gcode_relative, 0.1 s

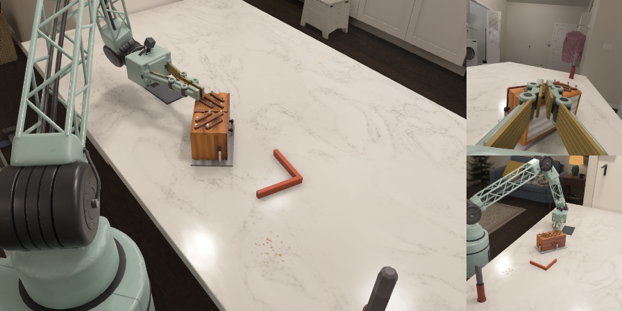R 639 -36 132, -45 -89 -4, -89 45 1, 6. Base. Camera -384 -426 822, 73 20 -65, 26 -97 0

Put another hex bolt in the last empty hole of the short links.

G91 G1 X0.0 Y0.0 Z0.0 A0.0 B0.0 C0.0 S3.8
